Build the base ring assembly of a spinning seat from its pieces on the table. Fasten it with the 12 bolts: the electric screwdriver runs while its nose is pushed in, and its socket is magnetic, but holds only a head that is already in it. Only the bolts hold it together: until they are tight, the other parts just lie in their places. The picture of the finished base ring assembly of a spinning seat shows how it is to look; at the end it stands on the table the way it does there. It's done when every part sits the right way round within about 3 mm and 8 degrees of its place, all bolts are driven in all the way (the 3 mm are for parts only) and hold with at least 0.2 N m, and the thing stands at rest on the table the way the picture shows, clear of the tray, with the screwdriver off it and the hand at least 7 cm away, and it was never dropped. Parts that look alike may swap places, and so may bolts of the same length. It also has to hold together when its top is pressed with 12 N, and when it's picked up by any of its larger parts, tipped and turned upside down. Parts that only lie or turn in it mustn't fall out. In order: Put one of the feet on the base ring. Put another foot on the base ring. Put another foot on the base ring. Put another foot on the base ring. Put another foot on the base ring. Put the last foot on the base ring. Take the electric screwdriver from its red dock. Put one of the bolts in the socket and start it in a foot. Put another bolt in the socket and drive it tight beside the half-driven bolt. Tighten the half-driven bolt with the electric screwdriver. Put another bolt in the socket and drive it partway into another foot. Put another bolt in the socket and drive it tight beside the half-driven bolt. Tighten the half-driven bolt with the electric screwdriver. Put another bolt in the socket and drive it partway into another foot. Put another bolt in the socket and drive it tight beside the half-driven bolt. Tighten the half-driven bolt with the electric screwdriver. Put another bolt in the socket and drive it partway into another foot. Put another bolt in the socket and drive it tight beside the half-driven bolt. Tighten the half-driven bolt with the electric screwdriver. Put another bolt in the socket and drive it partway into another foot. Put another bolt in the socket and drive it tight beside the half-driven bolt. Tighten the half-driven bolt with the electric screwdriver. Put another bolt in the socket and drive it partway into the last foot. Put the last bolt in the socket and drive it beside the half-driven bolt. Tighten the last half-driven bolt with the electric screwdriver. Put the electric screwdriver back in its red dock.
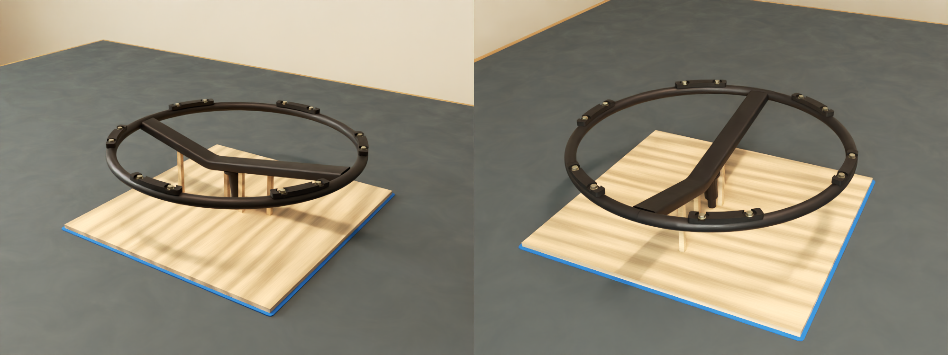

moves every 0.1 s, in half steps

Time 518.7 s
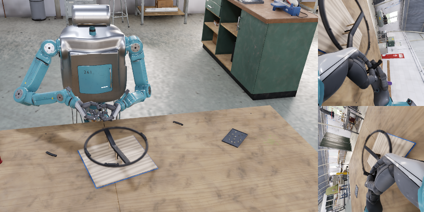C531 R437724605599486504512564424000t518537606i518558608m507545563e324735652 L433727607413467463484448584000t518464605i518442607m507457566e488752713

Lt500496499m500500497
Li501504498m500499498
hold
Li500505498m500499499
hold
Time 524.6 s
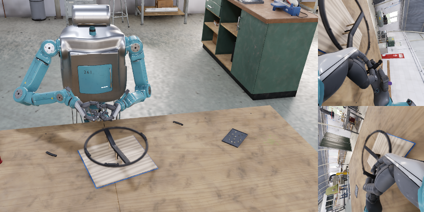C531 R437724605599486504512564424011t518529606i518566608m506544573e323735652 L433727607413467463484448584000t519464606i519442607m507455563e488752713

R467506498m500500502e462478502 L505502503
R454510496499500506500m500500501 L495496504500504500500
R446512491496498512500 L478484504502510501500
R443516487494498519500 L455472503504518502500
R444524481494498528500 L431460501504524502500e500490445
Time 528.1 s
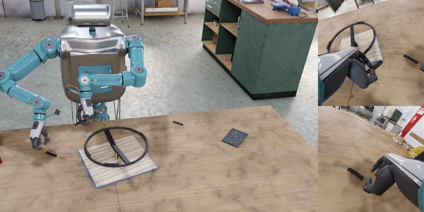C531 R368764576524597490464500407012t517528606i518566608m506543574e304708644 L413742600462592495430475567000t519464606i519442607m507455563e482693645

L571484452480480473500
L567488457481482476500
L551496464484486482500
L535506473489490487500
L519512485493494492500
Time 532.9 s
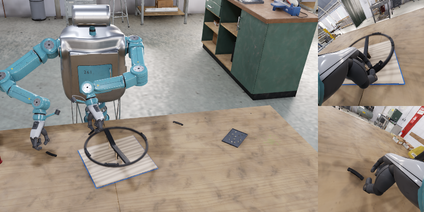C531 R368764576524597490464500407012t517528606i518566608m506543574e304708644 L430747588483596476420501560000t518464607i519442607m507455563e483692645

L500512500500502500500
L500510500e500498500
L500508500
L500504500
L500504500
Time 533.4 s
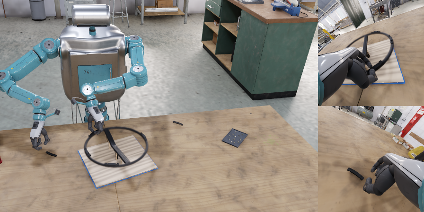C531 R368764576524597490464500407012t517528606i518566608m506543574e304708644 L430749588483596476420501560000t518464607i519442607m507455563e483693646

L500504500
hold
L500500500
hold
hold
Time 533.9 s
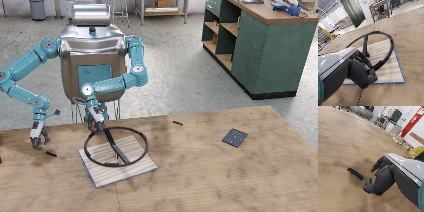C531 R368764576524597490464500407012t517528606i518566608m506543574e304708644 L430749588483596476420501560000t518464607i519442607m507455563e483693646

hold
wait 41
Lt500495497i501504498
Lt500498499i500502499
Lt500501500i500499500
hold
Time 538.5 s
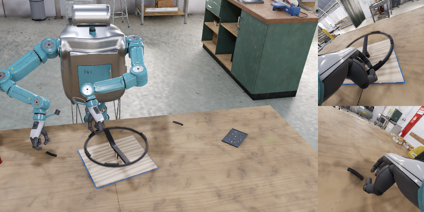C531 R368764576524597490464500407012t517528606i518566608m506543574e304708644 L430749588483596476420501560000t518464606i518442607m507455563e483693646

Lt500502500i500498500
Lt500503500i500497500
Lt500506501i499495500m500500501
Lt499510501i498491500m500501505
Li499492500m500500506
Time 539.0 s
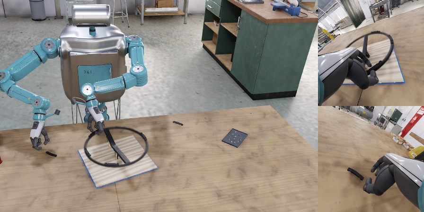C531 R368764576524597490464500407012t517528606i518566608m506543574e304708644 L430749588483596476420501560010t518471607i518436607m507456564e483693646

Lm500500506
Lt499502499m500500506
Lm499501505
hold
R506502497 L500496500m500500502
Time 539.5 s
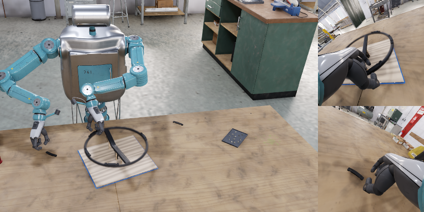C531 R368764576524597490464500407012t517528606i518566608m506543574e304708644 L430749588483596476420501560017t517476606i517431607m506457573e483693646

R515506492 L500490500
R530512487500498500500 L503474506
R543516484 L509460512
R544518483 L514458517
R539520482 L516466518
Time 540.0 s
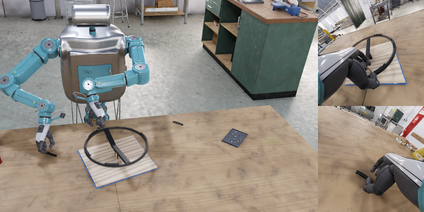C531 R376767573524597491464500407012t517528606i518566608m506543574e311713640 L432742591483596476420501560017t517476606i517431607m506456574e486690646

R527520487 L509480512
R515520494
R505518498500498500500
R501512498 L500500500
hold
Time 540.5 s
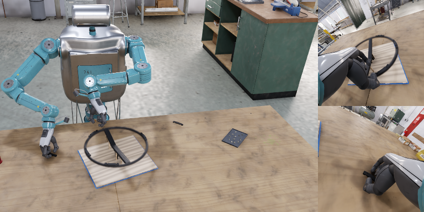C531 R380772571524597491465500406012t517528606i518566608m506543574e316716638 L433739592483596476420501560017t517476606i517431607m506456574e488688646

hold
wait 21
R500502500
R500504500
R500504500
R500504500
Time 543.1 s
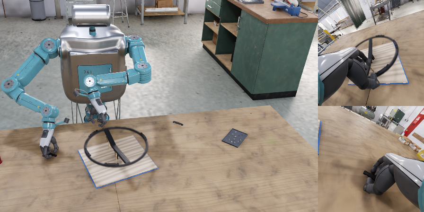C531 R380773571524597491465500406012t517528606i518566608m506543574e316716638 L433739592483596476420501560017t517476606i517431607m506456574e488688646

R500506500
Rt500501500i500499500
hold
R500506500t500503499i500497499m500500499
Rt501505499i501495498m500500497
R500504500t501506499i501495498
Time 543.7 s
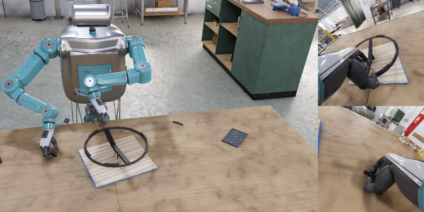C531 R381773571524597491465500406007t517531605i518562606m506543572e316716639 L433739592483596476420501560017t517476606i517431607m506456574e488688646

Rt501505499i501496499m500500497
Rt500504499i500497499m500500497
Rt500503499m500500497
Rt500503500i500498500m500500497
Rt500503500i500497500m500500497
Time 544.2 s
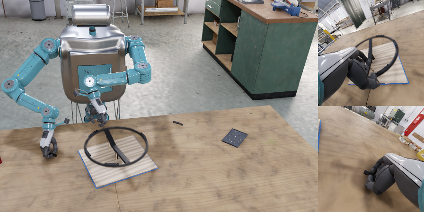C531 R380773571524597491465500406000t518536604i519559606m506543568e316717638 L433739592483596476420501560017t517476606i517431607m506456574e488688646

R500502500m500500497
Rt500503499i500496499m500500497
Rt500504499
Ri501496499m500501498
hold
R500506500m500501499
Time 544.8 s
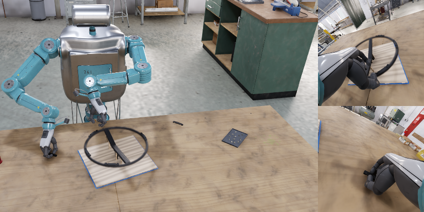C531 R380773571524597491465500406000t518536605i519558607m506544563e316716639 L433739592483596476420501560017t517476606i517431607m506456574e488688646

hold
R500504500500500500500
hold
Ri500496498
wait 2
Re541604563
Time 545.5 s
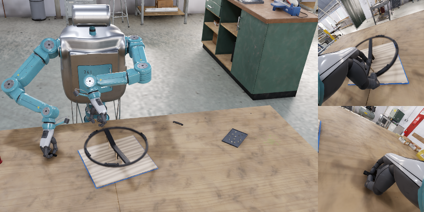C531 R380773571524597490465499406001t518536605i518558607m506545563e316717639 L433739592483596476420501560017t517476606i517431607m506456574e488688646

hold
R486508504t501505498i501495498
hold
Rt500505498
hold
hold
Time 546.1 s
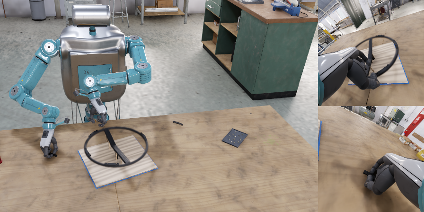C531 R381773571524597491465500406000t519536606i519558607m506545563e321729647 L433739592483596476420501560017t517476606i517431607m506456574e488688646

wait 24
L500498500
R496500500 L502488501501500503500
R497494501 L503474504501500507500t500497500i500502500
R500480500501500498500 L504452505497500514500t500498500e527478505
R508466502500500496500 L505432507496498520500t500496499i500503499m500500497
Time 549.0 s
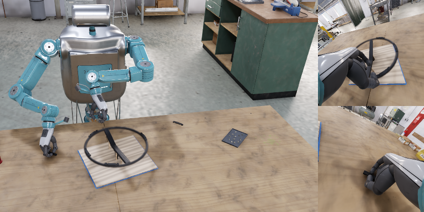C531 R381770571525596491465500406000t518536606i519558607m506545563e321729646 L433731593476594475420496560015t517474606i517432607m506456574e491686646

R516458509502502488500 L507412513496498528500t501495498i501505498
R523458517506502481500 L509402516496498532500t501495498m500500497e550470513
R532460522508502473500 L509398516495498534500i501504499m500500497
R541462525508502468500 L507400517497500535500t500503502i499497502m500500503
R547464527510502465500 L508406515496500537500
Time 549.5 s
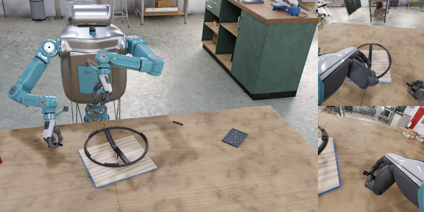C531 R389759576546589496465514407000t518536606i519558607m506545563e320729647 L434705597450581471424475560010t518470605i518435607m507456572e504679650

R548466528511502463500 L511414517495498538500e545488522
R548468528511502463500 L512428516495498538500
R548468528508502464500e502510513 L510442515495498538500
R547468527508502464500 L509460516495498538500
R546468529511502463500 L509474516493498537500
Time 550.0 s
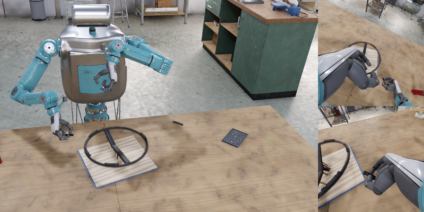C531 R403750584573569502471534410000t518536606i519558607m506545563e321732650 L436688602426557465436453560013t517473607i517433608m506456574e515680656

R546466529511502463500 L509492516495498538500
R547468527509502462500 L509508516495498538500
R547468527509502462500 L507526517495498538500
R547466530511504463500 L507542517494498540500
R549468531510504465500 L506558515494498540500
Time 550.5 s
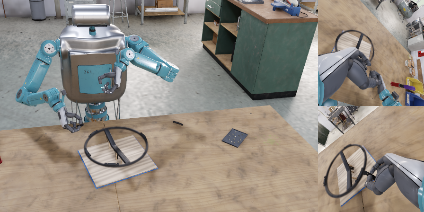C531 R416739593592540505483550415000t518536606i519558607m506545563e325738655 L437692606411526462455436562013t517473607i517433608m507456574e524696667

R550470529508502464500 L505572516493498537500e531584573
R548468528509502462500 L507586517493498537500
R546468529511502463500 L507596517495500538500
R547470530511502463500 L506604515495500538500e496600596
R547470530508502464500 L501606514494498536500e477600597
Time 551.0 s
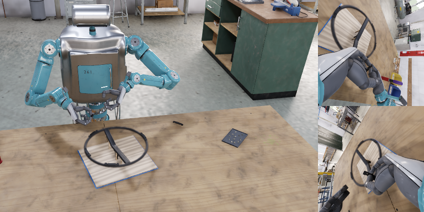C531 R429730601600506506501561421000t518536606i519558607m506545563e333745662 L439716610409492460478428566013t517473607i517433608m507456574e528720689

R542474527508502468500 L501598514496498532500e470584589
R535476524508502473500 L501584514496498528500
R527484517504502480500 L501564510497498519500
R518490510502502488500 L502540505498498512500
R509496505501500494500 L501518503
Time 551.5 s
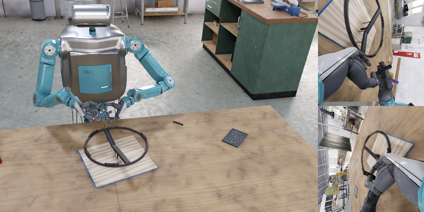C531 R437724605599487504512564424000t518536606i519558607m506545563e341750669 L439732613412474460491427568013t517473607i517433608m507456574e523733705

L500506500
hold
hold
hold
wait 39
L497496496
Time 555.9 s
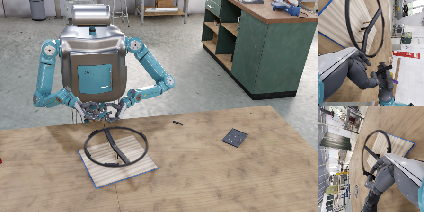C531 R437724605599486504512564424000t518536606i519558607m506545563e341750669 L439732612412474460491427568013t517473607i517433608m507456574e523734706

L493490492
L485484485497498501500
L478480481496496500500
L474482481
L476486485
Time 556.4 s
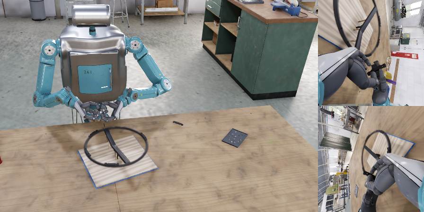C531 R437724605599486504512564424000t518536606i519558607m506545563e341750669 L434728608413473459489428569013t517473607i517433608m507456574e517737702

L482492490
L487496495
hold
L498500499
Lt500499500i500501500
Lt500497500
Lt500497499i500503499m500500499
Lt500495498i501504498m500500497
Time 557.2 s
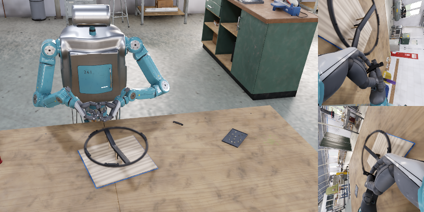C531 R437724605599486504512564424000t518536606i519558607m506545563e341750669 L432727607413473459489428569010t518471606i517434608m507456574e514738699

Lt500495498i501505498
Li501504499m500500497
Lt500497499m500500497
Li500503500m500500497
Lt501498500m500500497
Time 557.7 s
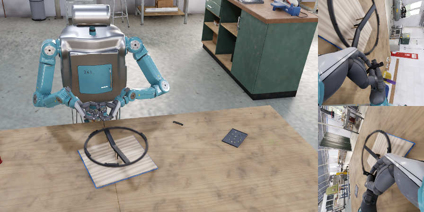C531 R437724605599486504512564424000t518536606i519558607m506545563e341750669 L432727607413473459489428569002t518465604i519440606m507456569e514738699

Li500502500m500500497
Lt500497500i500503500m500500497
Lt500497499i501503499m500500497
Lt500496499i501504499m500500497
Lm500499498
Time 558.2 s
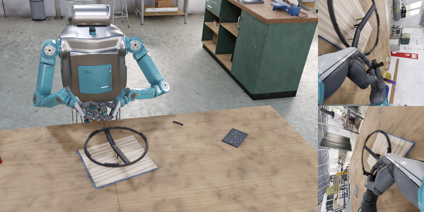C531 R437724605599486504512564424000t518536606i519558607m506545563e341750669 L432727607413473459489428569000t518464605i519441607m507456564e514738700

hold
Lt500496498i500505498m500499499
hold
hold
Lt500495498
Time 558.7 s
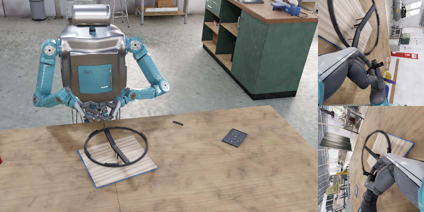C531 R437724605599486504512564424000t518536606i519558607m506545563e341750669 L432727607413473459489428569000t518464605i518442607m507455563e514738700

hold
hold
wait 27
Ri501496498
Rt500502499i500498499
Rt500499500i500501500
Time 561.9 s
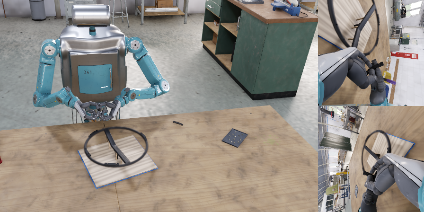C531 R437724605599486504512564424000t518536606i519558607m506545563e341750669 L432727607413473459489428569000t518463605i518442607m507455563e514738700

hold
Rt500498500i500502500
Rt500497500i500503500
Rt500495500i499505500m500500501
Rt500494501i499505500m500499505
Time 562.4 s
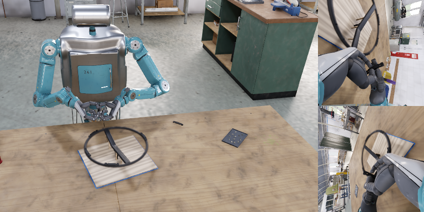C531 R437724605599486504512564424007t518531606i518562607m506545564e341750669 L432727607413473459489428569000t518463605i518442607m507455563e514738699

Rm500500506
Ri500502501m500500506
Rm500500506
R496500500m500499505 L502502501
R488500501 L504502502
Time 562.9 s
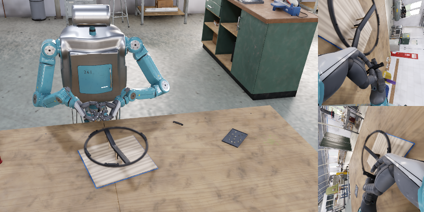C531 R436724605599486504512564424011t518528607i518565608m506543573e341750669 L432727607413473459489428569000t518463606i518442607m507455563e515738700

R478504499e472494501 L508502502
R468506496499500502500 L511502501499500497500e516488500
R460506494495498504500 L519502494499500493500
R459504492493496510500 L525504487502500488500
R465502490487492516500 L535504473505500478500
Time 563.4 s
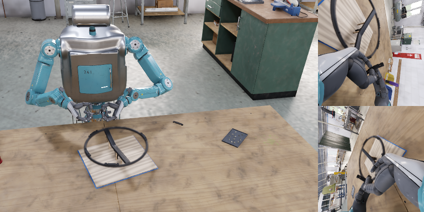C531 R427726604599492507510561421011t518528607i518565608m506543574e332747669 L437728606411480458484428568000t518463605i518442607m507455563e519735699

R473498487480490521500 L542504461507500470500
R478498486478488524500 L548502453507500465500
R481496485477488526500 L551500452509500462500
R482496483477488526500 L549500451509500462500
R482500483476486528500 L548502449509498462500
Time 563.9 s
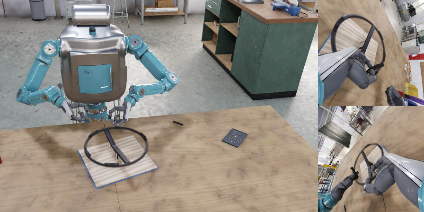C531 R421726601597517516507545411011t518528607i518565608m506543574e323739659 L450730593410513458461432562000t517463605i518442607m507455563e526721687

R484500484476486528500 L547504451509498462500e505452453
R483498486476488528500 L545502450509500462500
R483498486477488526500 L545504450509500462500
R484496484475488525500 L542504452509500462500
R485498485474486527500 L542504452509498462500
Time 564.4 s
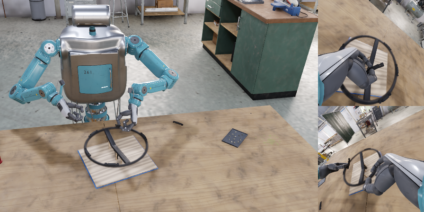C531 R417727597587544520510525404011t518528607i518565608m506543574e319731651 L462733580421546460439445557000t517463605i518442607m507455563e525710675

R483498486476486528500 L543502450507498463500
R483498486477488526500 L543504450507500463500
R484496487477488526500 L542504452509500462500
R486496488476488528500 L542504452509498462500
R485498485476488528500 L543506450508498461500e464462458
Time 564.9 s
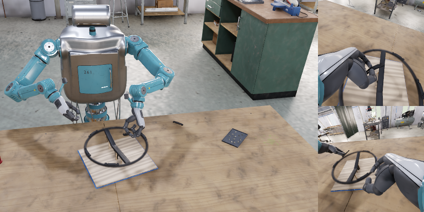C531 R412727593571568517517506402011t518528607i518565608m506543574e316724645 L475735567442573465423464553000t517463605i518442607m507455563e518702663

R484500487477488526500 L541506449508498461500
R486500488475488525500 L541504449509498462500
R485500490474486527500 L540504451508500464500i501505497
R483498489476486528500 L540506451507500463500
R485498490476488528500 L536510454506498464500
